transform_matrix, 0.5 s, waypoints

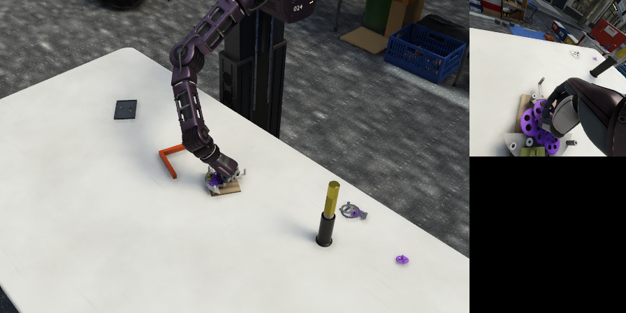R 263 -456 30, -17 9 -98, 80 59 -9, 0, tips 15 30 91, 16 46 92, 5 37 57, -9 35 51, -18 34 46. Base. Camera 1164 -1214 1164, -56 49 -66, 66 75 1
matrix: -0.576 0.800 -0.170 0.263 0.799 0.594 0.088 -0.456 0.171 -0.085 -0.982 0.030; gripper: 0.000; thumb: 0.015 0.030 0.091; index: 0.016 0.046 0.092; middle: 0.005 0.037 0.057; ring: -0.009 0.035 0.051; little: -0.018 0.034 0.046
base: 0.000 0.000 0.000

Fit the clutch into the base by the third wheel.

matrix: -0.576 0.800 -0.170 0.262 0.800 0.594 0.088 -0.457 0.171 -0.085 -0.982 0.028; thumb: 0.015 0.033 0.090; index: 0.016 0.043 0.091
